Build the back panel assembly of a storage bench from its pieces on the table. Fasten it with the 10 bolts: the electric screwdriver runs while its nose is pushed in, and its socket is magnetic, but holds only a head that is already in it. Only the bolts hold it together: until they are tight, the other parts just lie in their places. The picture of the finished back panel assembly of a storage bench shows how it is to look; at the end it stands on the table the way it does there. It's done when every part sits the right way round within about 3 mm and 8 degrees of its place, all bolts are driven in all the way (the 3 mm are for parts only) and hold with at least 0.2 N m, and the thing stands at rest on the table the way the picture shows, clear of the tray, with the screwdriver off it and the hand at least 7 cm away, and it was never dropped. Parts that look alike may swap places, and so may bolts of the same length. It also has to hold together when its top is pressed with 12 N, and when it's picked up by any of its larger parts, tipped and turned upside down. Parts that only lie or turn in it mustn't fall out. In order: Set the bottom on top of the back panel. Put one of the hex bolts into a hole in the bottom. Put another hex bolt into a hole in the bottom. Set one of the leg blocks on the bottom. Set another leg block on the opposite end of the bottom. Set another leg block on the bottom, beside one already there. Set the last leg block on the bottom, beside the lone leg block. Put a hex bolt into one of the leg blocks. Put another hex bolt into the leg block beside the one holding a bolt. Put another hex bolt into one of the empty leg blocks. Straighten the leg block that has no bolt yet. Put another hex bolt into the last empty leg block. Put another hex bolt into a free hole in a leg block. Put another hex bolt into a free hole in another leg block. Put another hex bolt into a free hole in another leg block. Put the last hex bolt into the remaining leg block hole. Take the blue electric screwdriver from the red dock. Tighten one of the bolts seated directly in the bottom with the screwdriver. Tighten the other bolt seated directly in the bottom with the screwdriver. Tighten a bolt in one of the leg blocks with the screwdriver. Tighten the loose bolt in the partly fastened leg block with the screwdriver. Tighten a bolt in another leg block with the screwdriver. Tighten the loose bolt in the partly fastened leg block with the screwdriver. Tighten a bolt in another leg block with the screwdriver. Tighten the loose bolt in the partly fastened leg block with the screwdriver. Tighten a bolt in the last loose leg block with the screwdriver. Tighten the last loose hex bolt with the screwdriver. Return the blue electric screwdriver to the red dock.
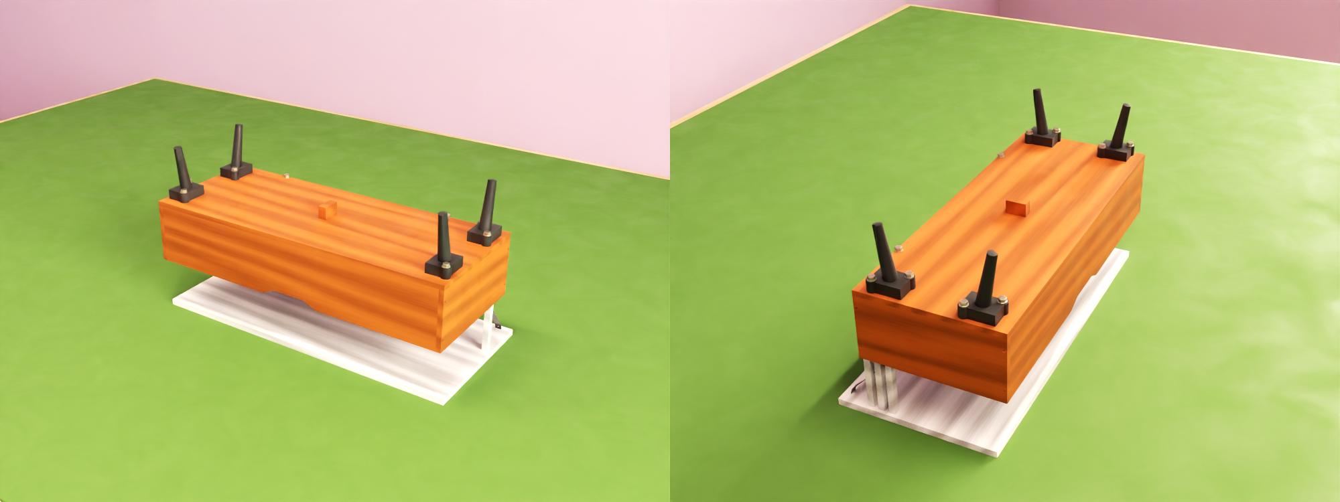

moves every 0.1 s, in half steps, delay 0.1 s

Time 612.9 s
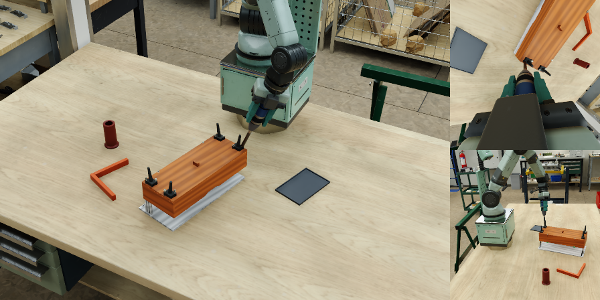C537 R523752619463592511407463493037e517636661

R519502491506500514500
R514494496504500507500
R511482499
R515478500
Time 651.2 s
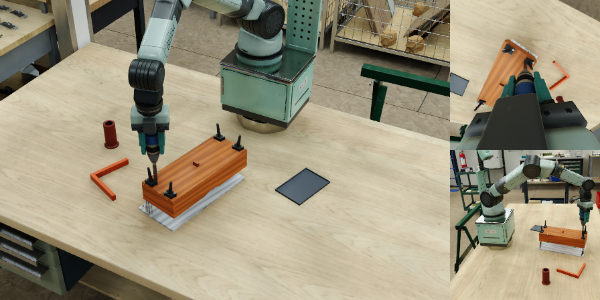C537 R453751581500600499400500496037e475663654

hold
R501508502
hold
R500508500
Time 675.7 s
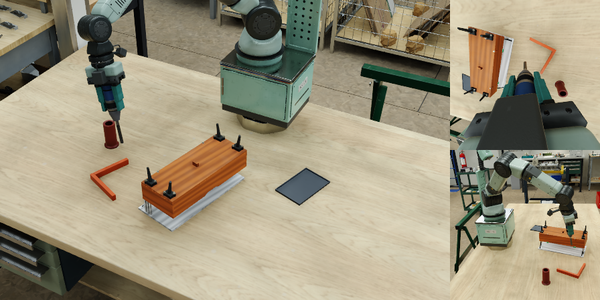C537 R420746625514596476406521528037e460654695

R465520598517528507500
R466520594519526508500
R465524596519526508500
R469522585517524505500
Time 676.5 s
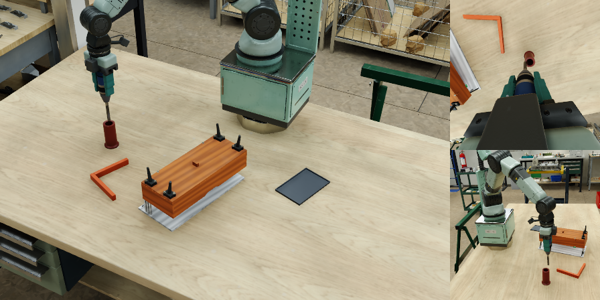C537 R407755663500600497421501562037e463649700

R497504510
hold
hold
hold
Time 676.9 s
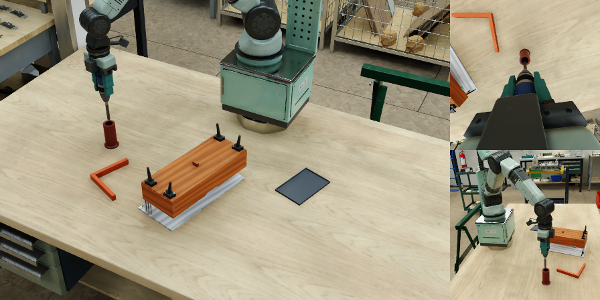C537 R406757665500600499423500564037e462650700

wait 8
R502506501
R502524501
R502540499
R502548499
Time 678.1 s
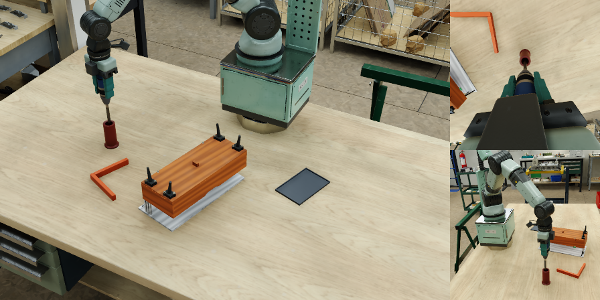C537 R406760665500600499423500564037e461651700

R500552500
R500550500
R502550501
R500548500
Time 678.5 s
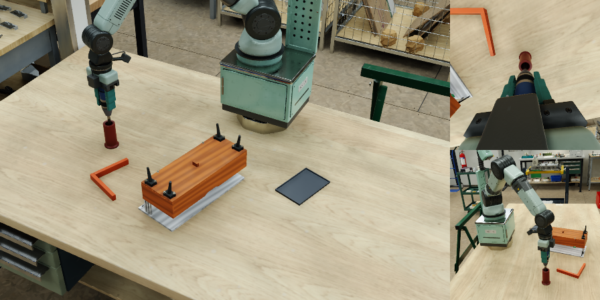C537 R406772665500600499423501564037e457656698

R498542501
R500534500
R500522500
R502510501
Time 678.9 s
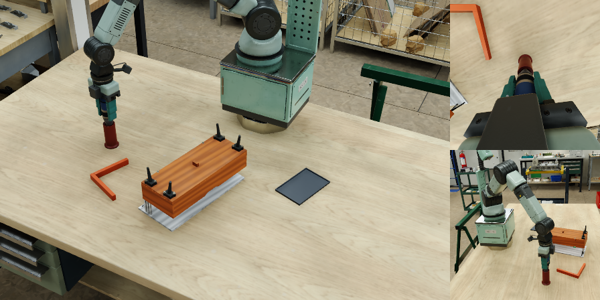C537 R406780665499600499423500564037e453662696

hold
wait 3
R504504501500500500525
hold
hold
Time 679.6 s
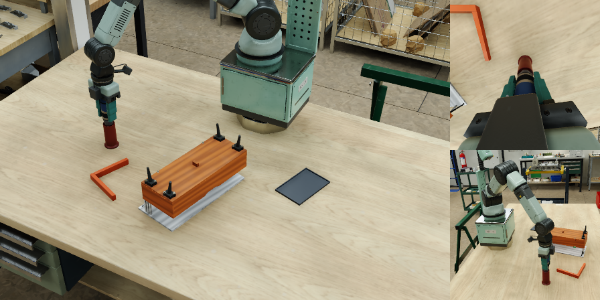C537 R406781665499600499423500564041e453662696

hold
hold
hold
R500496500
R500476500
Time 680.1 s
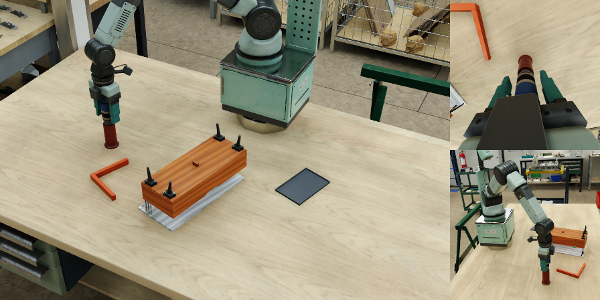C537 R406781665499600499423500564062e452662696

R500452500
R500432500
R500422500e528460517
R498420499
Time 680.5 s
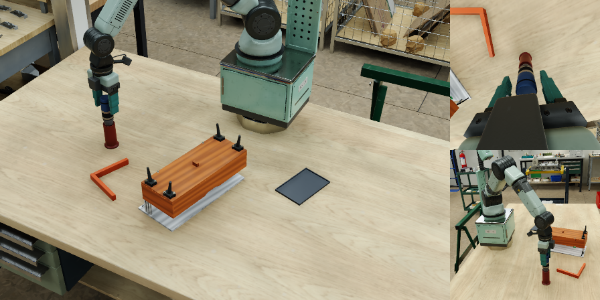C537 R406770665499600499423500564062e456657697

R498426499
R500444500
R500462500
R500482500
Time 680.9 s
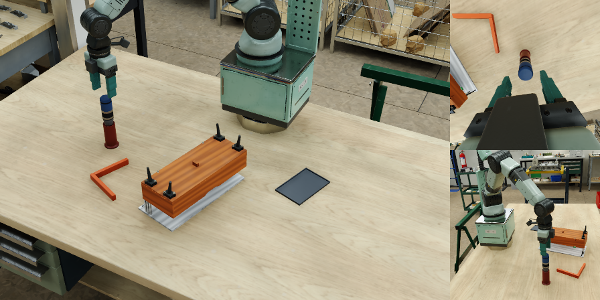C537 R406756665499600499423500564062e462650700

hold
R500500500
hold
hold
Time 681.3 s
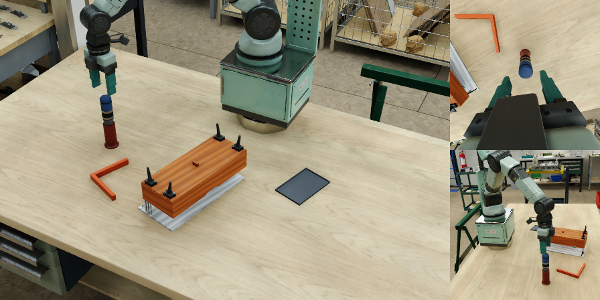C537 R406755665499600499423500564062e463649700

hold
hold
hold
hold
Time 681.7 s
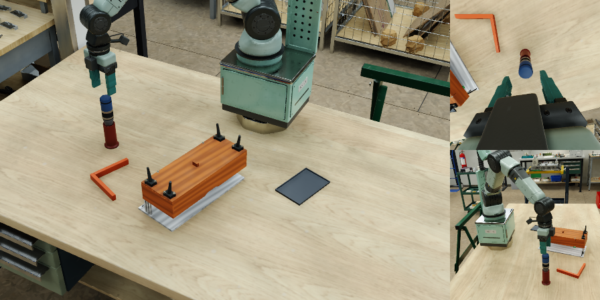C537 R406755665499600499423500564062e463649700

done
